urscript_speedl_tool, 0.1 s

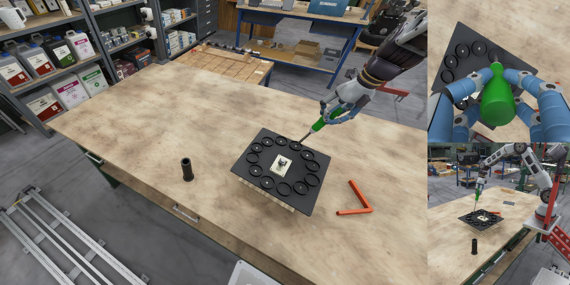R 395 405 480, -16 97 16, 98 18 -6, 11, tips 21 -14 144, 18 13 145, -18 4 141, -18 -5 142. Base. Head 30 48. Camera 684, 0 74 67, 100 0 0

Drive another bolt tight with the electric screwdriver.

speedl(in_tool([-0.026, -0.007, 0.000, -0.05, 0.13, -0.05]), a=5)
rq_move(255)
set_thumb([0.000, 0.000, 0.000])
set_index([0.000, 0.000, 0.000])
set_middle([0.000, 0.000, 0.000])
set_ring([0.000, 0.000, 0.000])
set_base([0.000, 0.000, 0.00])
set_head([0.00, 0.00])
